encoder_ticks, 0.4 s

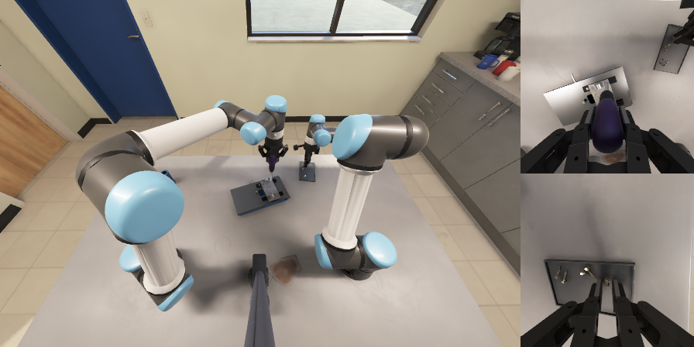R joints -2 28 101 116 88 100, 609 -296 791, -24 5 -97, 95 -20 -24, 14. L joints 38 18 85 104 89 38, 465 -67 1000, 0 -1 -100, 1 -100 1, 34. Camera -86 -1 1616, 60 -1 -80, -1 -100 0
2024,2370,3201,3369,3045,3182,14,2478,2255,3014,3234,3064,2482,34

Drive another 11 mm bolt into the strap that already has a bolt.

2024,2356,3209,3378,3048,3183,14,2478,2255,3021,3242,3063,2478,25
